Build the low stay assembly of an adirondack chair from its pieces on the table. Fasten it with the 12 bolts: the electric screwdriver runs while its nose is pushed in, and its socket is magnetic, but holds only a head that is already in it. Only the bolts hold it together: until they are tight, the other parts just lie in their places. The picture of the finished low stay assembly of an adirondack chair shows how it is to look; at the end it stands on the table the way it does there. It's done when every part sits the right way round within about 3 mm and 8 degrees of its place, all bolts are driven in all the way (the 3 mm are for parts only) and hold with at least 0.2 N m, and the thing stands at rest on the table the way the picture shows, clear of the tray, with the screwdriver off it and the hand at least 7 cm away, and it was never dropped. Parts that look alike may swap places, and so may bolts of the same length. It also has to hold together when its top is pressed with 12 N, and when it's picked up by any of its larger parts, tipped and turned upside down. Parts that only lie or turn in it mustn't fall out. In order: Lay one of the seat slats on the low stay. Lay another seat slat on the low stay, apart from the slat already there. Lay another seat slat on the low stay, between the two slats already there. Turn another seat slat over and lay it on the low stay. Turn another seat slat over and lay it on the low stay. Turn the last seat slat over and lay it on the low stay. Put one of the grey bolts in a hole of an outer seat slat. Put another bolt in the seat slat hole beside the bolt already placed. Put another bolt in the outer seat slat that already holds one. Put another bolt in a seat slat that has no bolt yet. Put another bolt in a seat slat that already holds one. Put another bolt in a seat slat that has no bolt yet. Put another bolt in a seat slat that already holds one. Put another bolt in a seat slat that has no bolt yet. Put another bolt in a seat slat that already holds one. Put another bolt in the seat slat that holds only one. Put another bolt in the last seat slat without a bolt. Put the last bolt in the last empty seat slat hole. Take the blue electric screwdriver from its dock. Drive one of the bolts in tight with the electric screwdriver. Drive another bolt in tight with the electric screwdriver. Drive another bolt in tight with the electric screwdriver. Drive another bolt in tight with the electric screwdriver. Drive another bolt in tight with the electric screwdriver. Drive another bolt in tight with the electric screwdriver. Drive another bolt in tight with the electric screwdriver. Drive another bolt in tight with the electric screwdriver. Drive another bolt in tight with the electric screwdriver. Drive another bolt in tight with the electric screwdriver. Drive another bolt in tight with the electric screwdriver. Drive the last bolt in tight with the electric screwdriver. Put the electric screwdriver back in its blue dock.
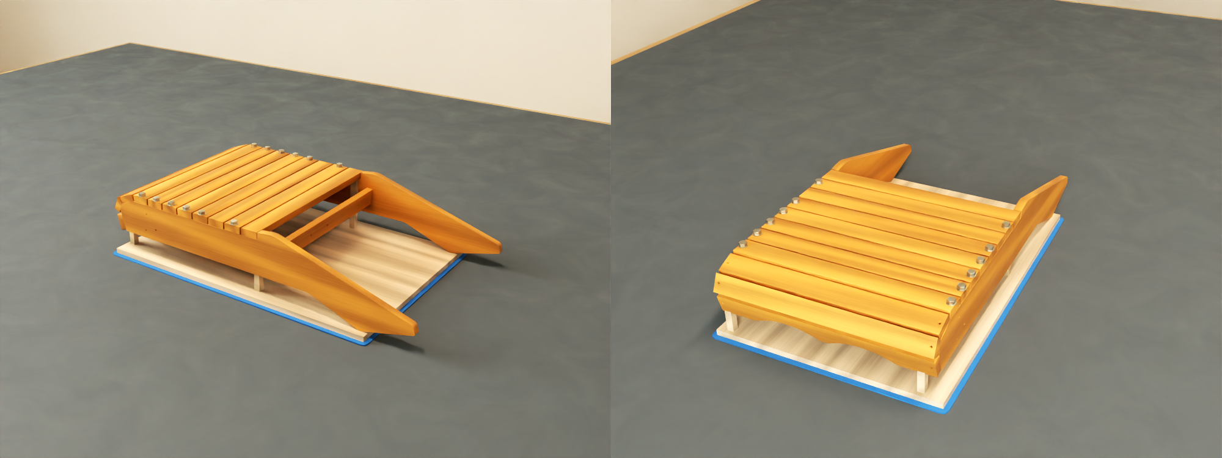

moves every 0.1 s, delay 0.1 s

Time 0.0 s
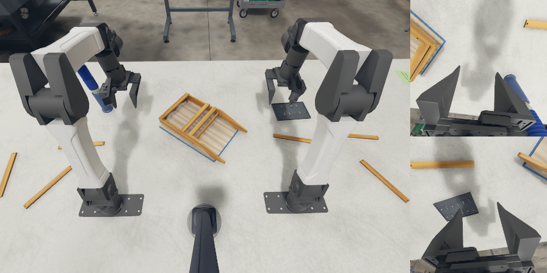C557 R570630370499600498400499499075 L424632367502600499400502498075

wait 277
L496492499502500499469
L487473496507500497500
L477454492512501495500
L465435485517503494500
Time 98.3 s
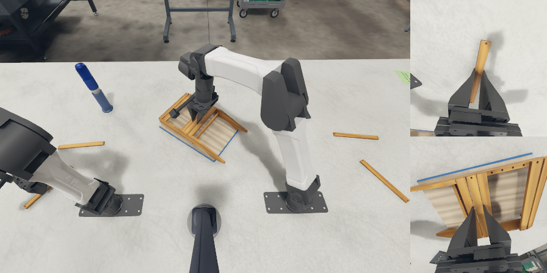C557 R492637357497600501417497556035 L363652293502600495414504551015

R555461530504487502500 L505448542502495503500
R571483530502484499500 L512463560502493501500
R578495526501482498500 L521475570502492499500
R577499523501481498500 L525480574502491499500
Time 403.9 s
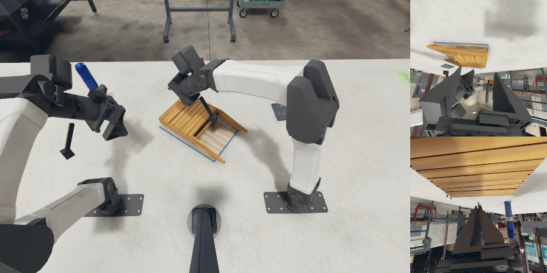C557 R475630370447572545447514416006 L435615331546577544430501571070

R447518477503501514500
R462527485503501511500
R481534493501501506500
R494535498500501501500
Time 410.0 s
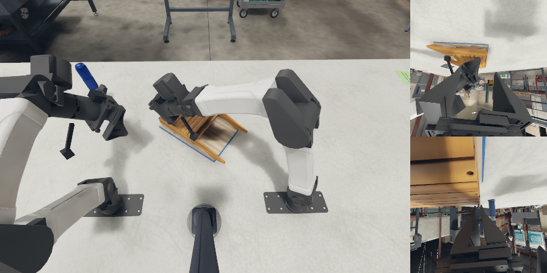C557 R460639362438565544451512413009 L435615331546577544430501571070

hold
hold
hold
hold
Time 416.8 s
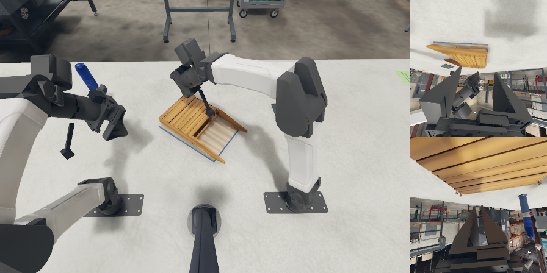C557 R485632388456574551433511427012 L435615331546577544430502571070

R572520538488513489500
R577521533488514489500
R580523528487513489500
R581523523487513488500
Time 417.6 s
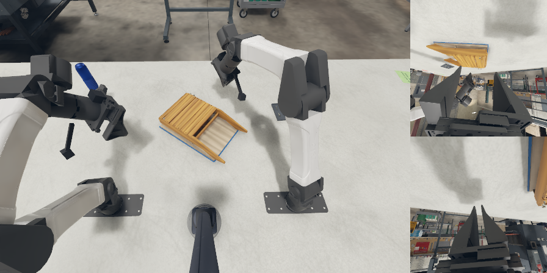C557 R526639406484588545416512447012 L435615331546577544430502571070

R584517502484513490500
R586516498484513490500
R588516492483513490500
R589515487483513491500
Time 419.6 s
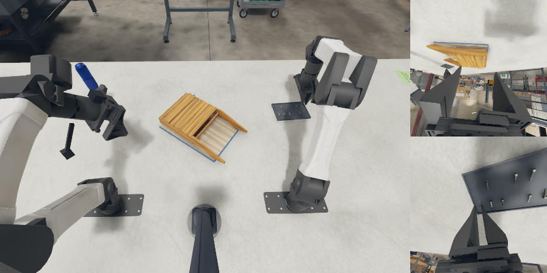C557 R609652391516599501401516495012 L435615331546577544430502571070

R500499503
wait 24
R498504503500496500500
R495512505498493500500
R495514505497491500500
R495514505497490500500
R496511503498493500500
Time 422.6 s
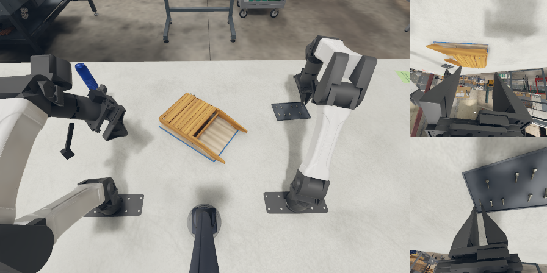C557 R608652391516599501402516492012 L435615331546577544430502571070

R499504502499497500500
R501501501500500500500
hold
hold
R501501501
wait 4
R503500499499500500500
R507499495498499500500
R506499496
R502499499500499500500
R500500502
R500500502501500500500
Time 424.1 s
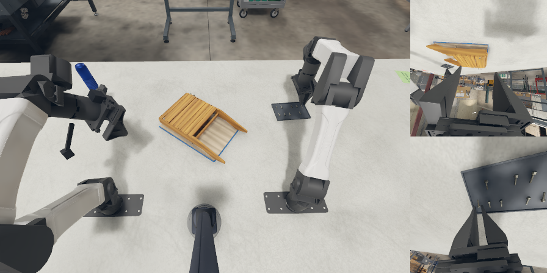C557 R608653391516599500402516489012 L435615331546577544430502571070

hold
R500500502
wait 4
R500506500499500500500
R500515498496500501500
R500521497495500501500
R500523496
R500519498
R500508500499500500500
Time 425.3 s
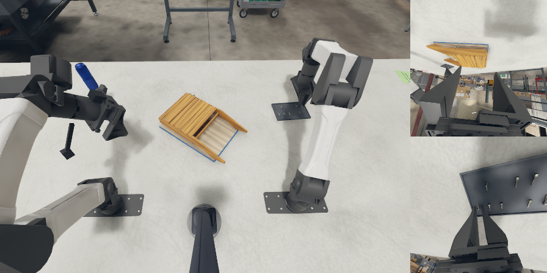C557 R608655391515599498402515488012 L435615331546577544430502571070

R500504501
hold
hold
R501504501
hold
R501504501500500500488
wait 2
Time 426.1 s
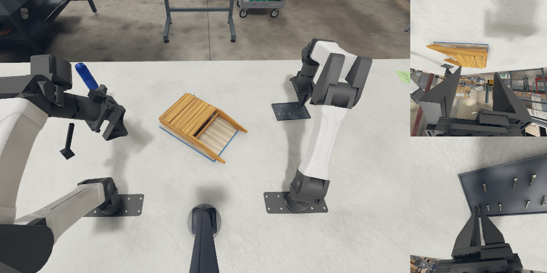C557 R607655391515599498402514488006 L435615331546577544430502571070

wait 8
R503487499500498498500
R503460493499494497500
R505454479494484496500
R508462461486470495500
R509472445480459495500
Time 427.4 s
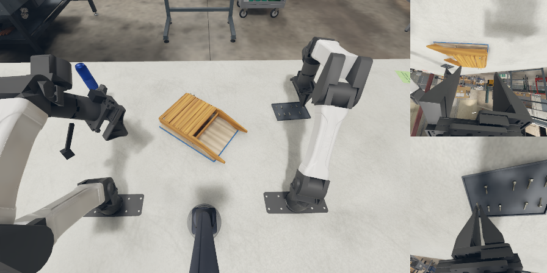C557 R608651388516599495403515481006 L435615331546577544430502571070

R507484430473452495500
R505493426470449496500
R504495432471449498500
R506495445477455499500
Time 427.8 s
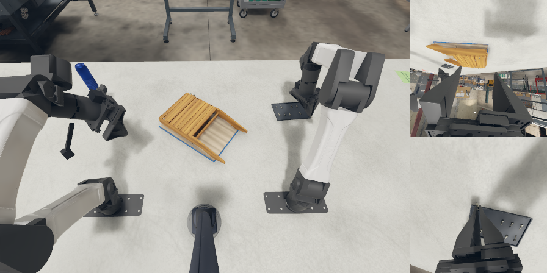C557 R607649365522594475418504442005 L435615331546577544430502571070

R507497463485464499500
R507506481
R506518496499487498500
R503523505503495498500
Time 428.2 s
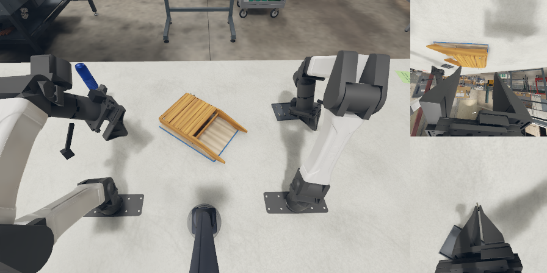C557 R608650354528590467435493424006 L435615331546577544430502571070

R502520509504500498500
R501512509504501499500
R500505507503501499500
R500501505
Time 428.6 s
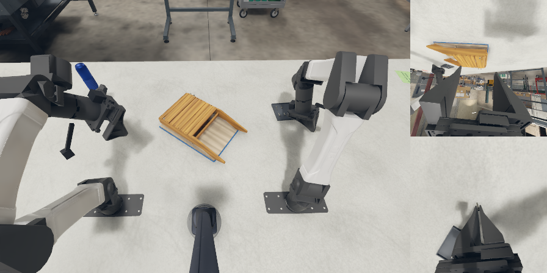C557 R609653356529591471436496423006 L435615331546577544430502571070

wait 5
R500504501499500500500
R500510499496500500500
R500513497495500501500
R500514497494500501500
R500510499496500500500
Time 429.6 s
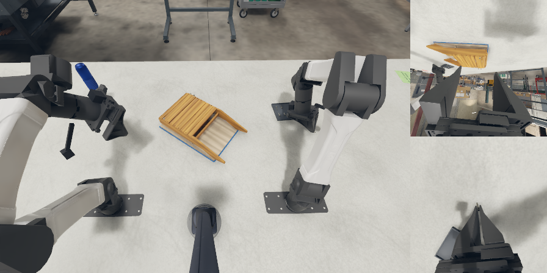C557 R609655355529591470436495423006 L435615331546577544430502571070

R500503501499500500500
R500502502500500500500
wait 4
R500502502500500500514
R500502502500500500506
hold
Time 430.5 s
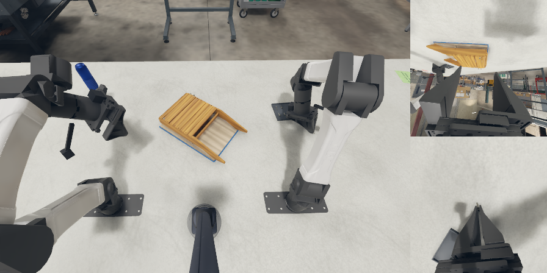C557 R609655355529590468436493423015 L435615331546577544430502571070

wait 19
R501502503
R506501504501499499500
R511500505502499498500
R507499504
R503499503501499499500
R501499502
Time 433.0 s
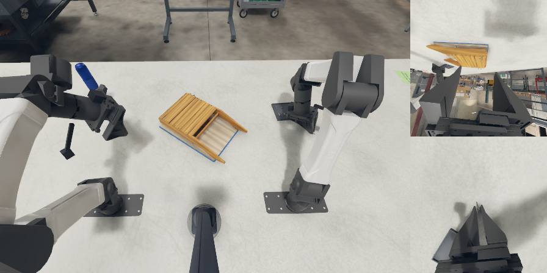C557 R609655355529590468436493423012 L435615331546577544430502571070

hold
hold
hold
hold
hold
hold
R502499502500500500500
R506499501500499501500
R508499500499498501500
R506499501
R503499501500499500500
R502499501
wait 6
R502499501501500500488
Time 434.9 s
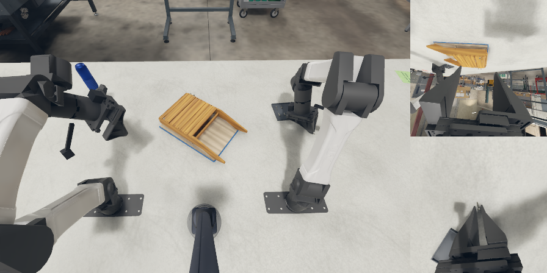C557 R609655355529590468437493422012 L435615331546577544430502571070

hold
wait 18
R499489502
R494471503502500501500
R483464515509502501500
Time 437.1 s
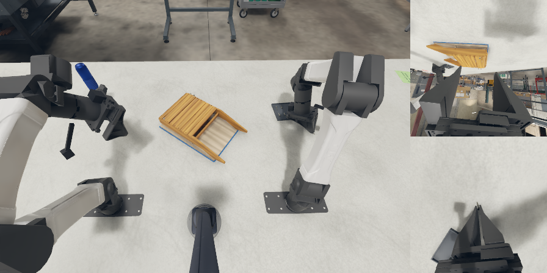C557 R609655355529590468437493422006 L435615331546577544430502571070

R468466536522505501500
R451474554533508502500
R435486566539509504500
R426496568540509508500
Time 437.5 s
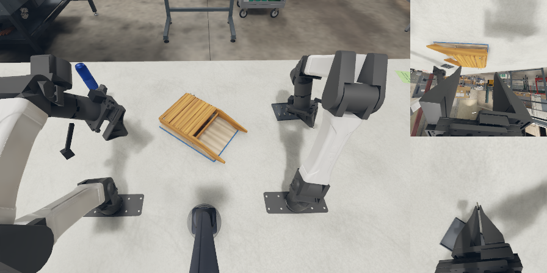C557 R605648360529593477437500422006 L435615331546577544430502571070

R424498565538509511500
R424494560536509513500
R423487556535508515500
R422481552534508517500
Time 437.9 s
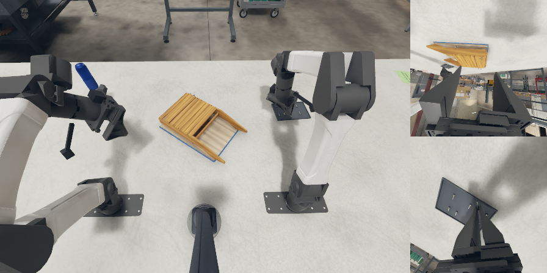C557 R585650375523597503434518427006 L435615331546577544430502571070

R421477550533507519500
R419474547531506521500
R417472543529505523500
R414468539527504524500
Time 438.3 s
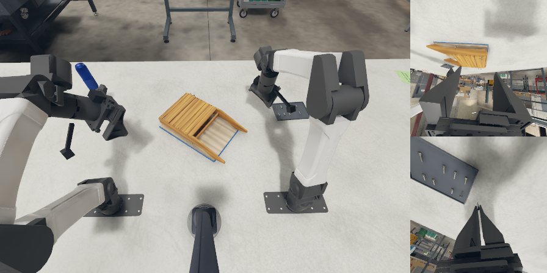C557 R563648386510596528428526436006 L435615331546577544430502571070

R412464535525502525500
R411459531523502526500
R411455526522501527500
R412453521520500528500
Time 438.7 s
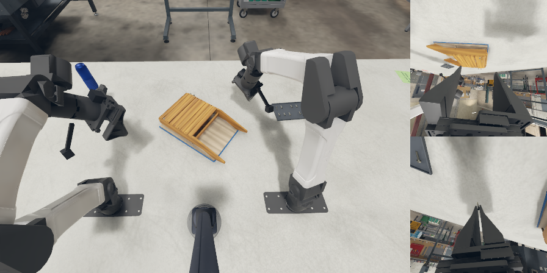C557 R544645392496591541424524439006 L435615331546577544430502571070

R412452514519500529500
R412450509517499529500
R413448504516498530500
R413446500514497530500
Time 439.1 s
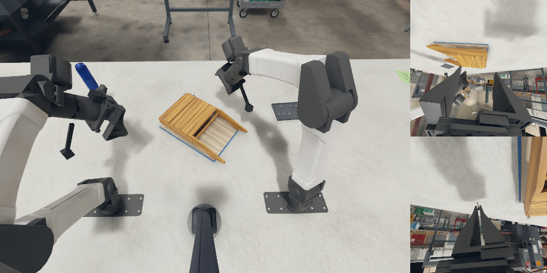C557 R519638394475581553421515441006 L435615331546577544430502571070

R415445498513496531500
R422461496510496529500
R434491495507497524500
R454514496504498517500
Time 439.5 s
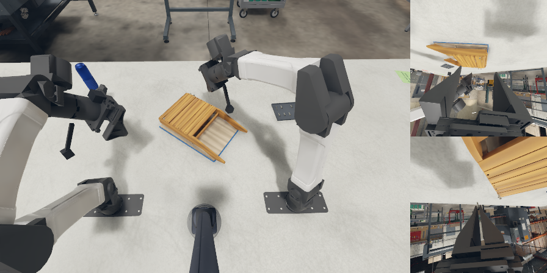C557 R499631392457570557422502438006 L435615331546577544430502571070

R478530497502500509500
R495537497500501502500
R501531499499501499500
R500518500
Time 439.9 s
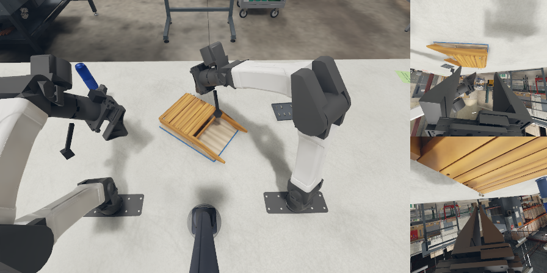C557 R492635391450564558422497437006 L435615331546577544430502571070

R499503502501500500500
R499496502
R499496501
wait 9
R499497500500500501500
R497500495496500502500
R495503490492501504500
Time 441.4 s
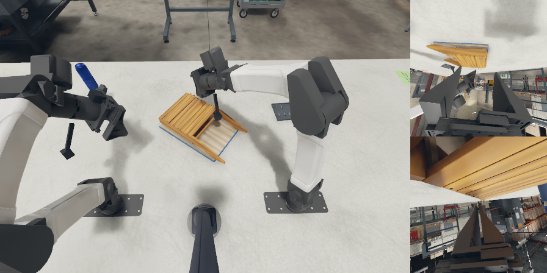C557 R492637391450564558422497437006 L435615331546577544430502571070

R495502494494501503500
R496499499498501502500
R497498502
R497497504501500500500
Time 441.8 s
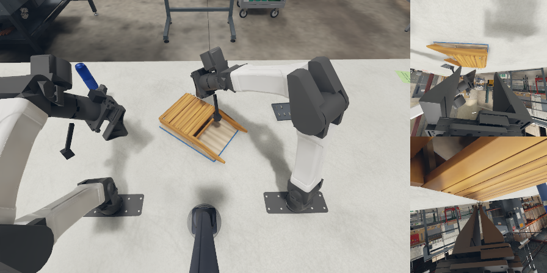C557 R491637390450565557422494438006 L435615331546577544430502571070

hold
hold
hold
hold
hold
R495495504501501502500
R494493506502502504500
R495494505501502503500
R497496503501501501500
R498497503
R498497502501500500500
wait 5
R499502502500500500500
R500511502498500498500
R500518502497500497500
R500520501
R499517501
R499506502499500499500
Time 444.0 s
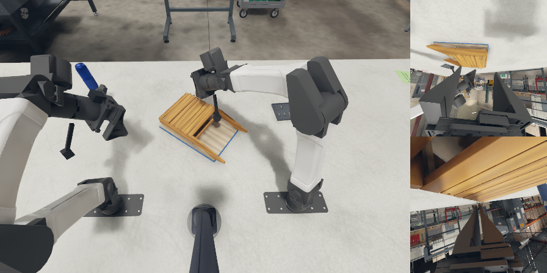C557 R492639390450566556422494438006 L435615331546577544430502571070

R499496502501500501500
R499495502
hold
hold
hold
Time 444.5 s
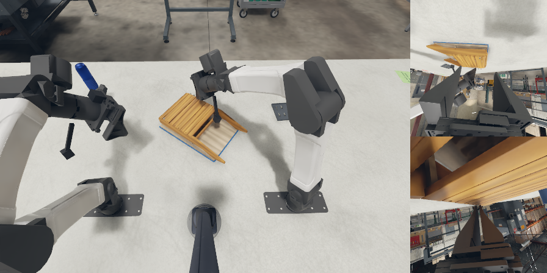C557 R492640390451567556422494438006 L435615331546577544430502571070

hold
R498495502
R497494504503499501500
R496492507505499501500
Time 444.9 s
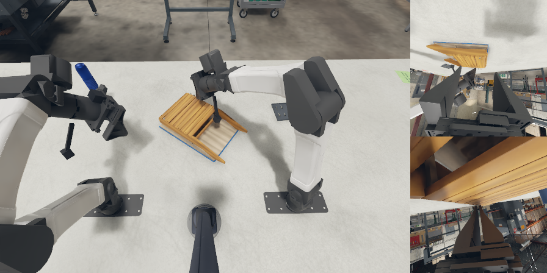C557 R492640390451567556422494438006 L435615331546577544430502571070

R496492506504499501500
R498495504502500501500
R499496503
hold
R499497502501500500500
hold
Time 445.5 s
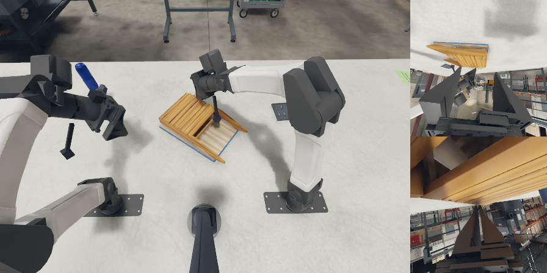C557 R491640390450566556422494438006 L435615331546577544430502571070

hold
hold
R499497502501500500514
R499497502501500500504
hold
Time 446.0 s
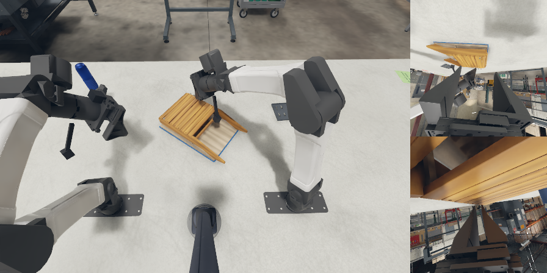C557 R491640390450566556422494438011 L435615331546577544430502571070

hold
hold
hold
hold
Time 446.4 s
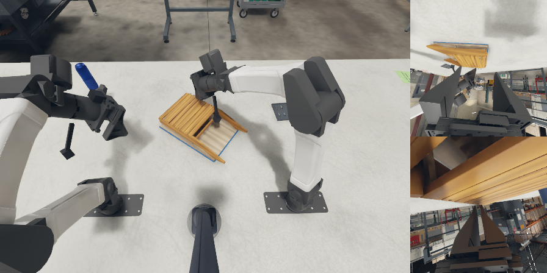C557 R491640390450566556422494438010 L435615331546577544430502571070

hold
hold
hold
hold
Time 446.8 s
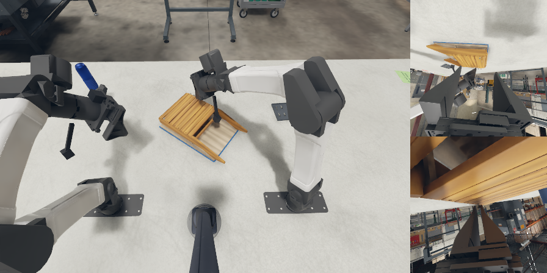C557 R491640390450566556422494438010 L435615331546577544430502571070

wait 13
R502486503
R507465505501501500500
R518458508498502497500
R532469512492502492500
R550485517487504489500
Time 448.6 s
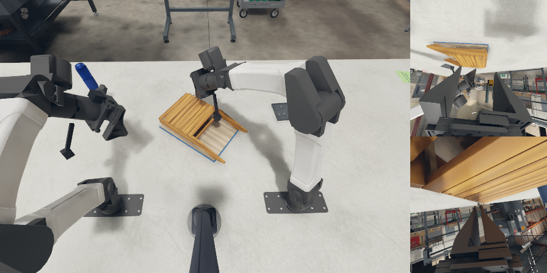C557 R493635391452568556421495439010 L435615331546577544430502571070

R568506518483505486500
R579527514478506484500
R582541507475506483500
R581545499473506484500
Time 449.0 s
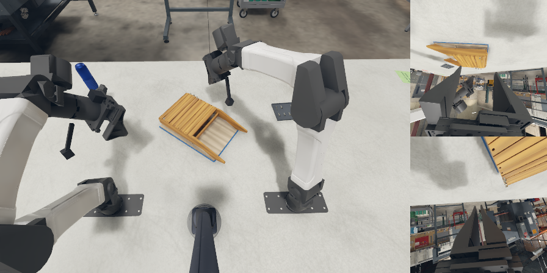C557 R511632401464577553416496447010 L435615331546577544430502571070

R579538493473505487500
R577527490474505490500
R577519489475505492500
R578515485475505494500
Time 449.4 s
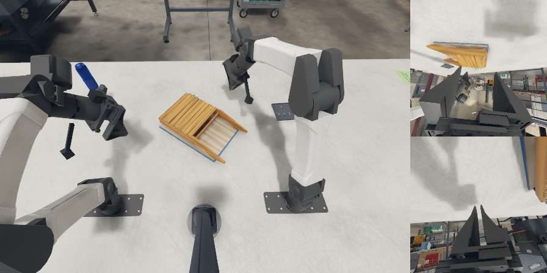C557 R533641402477590537411495455010 L435615331546577544430502571070

R577514479474505495500
R574513472472506497500
R571510468471506499500
R568506465471506501500
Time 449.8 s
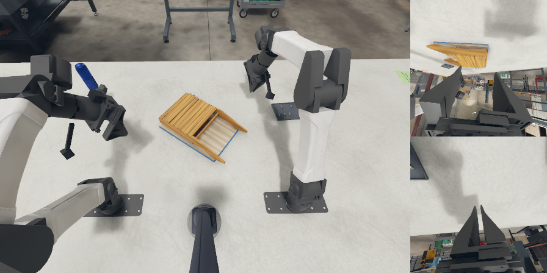C557 R553643400483596524407492463010 L435615331546577544430502571070

R565502461471506504500
R559507461473505505500
R549522464477504505500
R534530474485503504500
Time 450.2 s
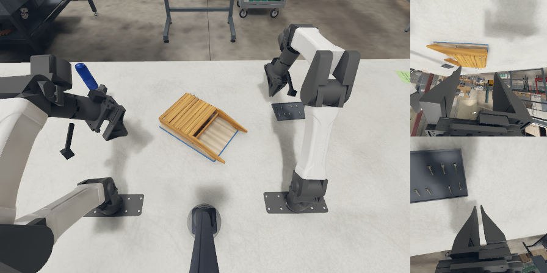C557 R575644392483599503404484476010 L435615331546577544430502571070

R518527490496501502500
R507520501503500501500
R500514508
R499507510506499500500
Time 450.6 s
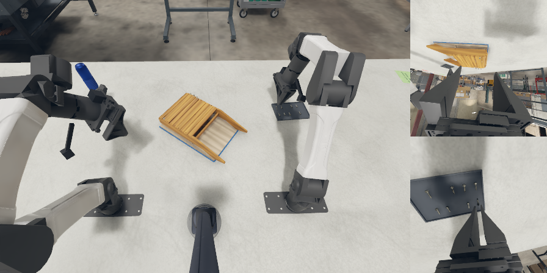C557 R580651388482598496404482479010 L435615331546577544430502571070

R499503508504499500500
R498502504501499501500
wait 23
R498503499499500501500
R497509495495504501500
R495513491492507500500
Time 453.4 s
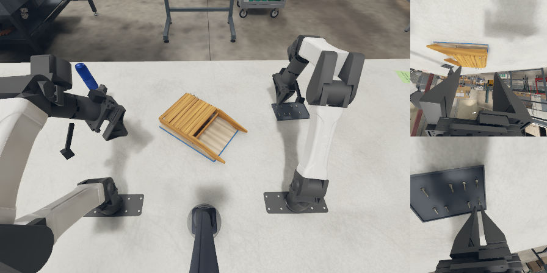C557 R580652389482598499404483479010 L435615331546577544430502571070

R495514490492509500500
R496513492
R498507496496505500500
R500502499499502500500
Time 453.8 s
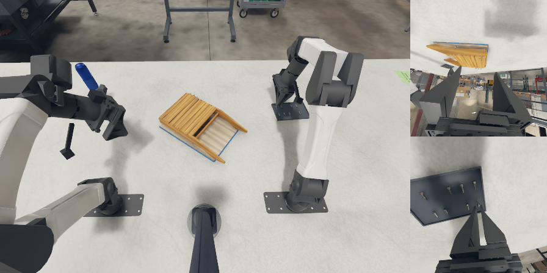C557 R579653389482598497403482484010 L435615331546577544430502571070

hold
R500501499
hold
R500501499499500500500
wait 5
R499501498
R499499496498501500500
R499498494497502500500
R499499496498501500500
R500499499500500500500
R500500501
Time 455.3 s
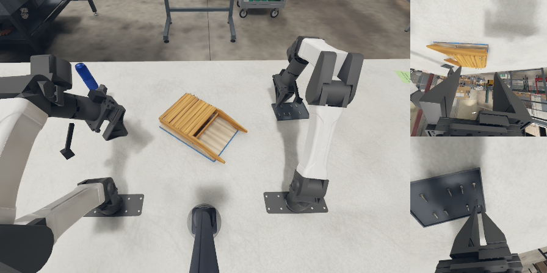C557 R579652388482598497403482485010 L435615331546577544430502571070

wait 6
R500502500500500500500
R500511498497500500500
R500520496495500501500
R500523495494500501500
hold
R500515497496500500500
R500505500499500500500
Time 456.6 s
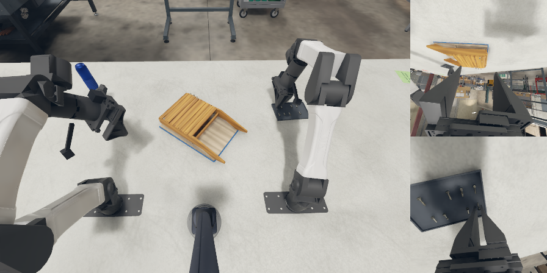C557 R579655388482598494403481486010 L435615331546577544430502571070

R500502501
hold
hold
R500502501
hold
R500502501500500500490
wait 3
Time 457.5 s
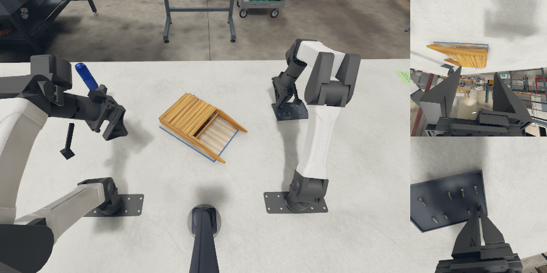C557 R579655388483598494403482486006 L435615331546577544430502571070

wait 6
R500499500
R506481497500497498500
R515461491500492494500
R531464479498479488500
R549477465495465481500
R562486450490454477500
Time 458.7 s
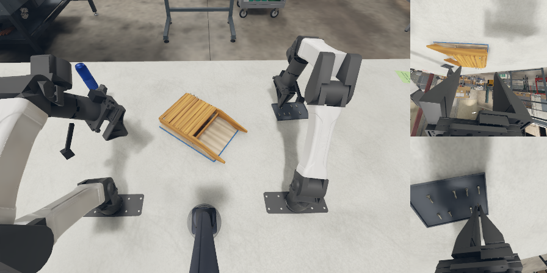C557 R582651386487599491403485480006 L435615331546577544430502571070

R569492437485449476500
R571493437482448477500
R570491444482450479500
R560489457486457482500
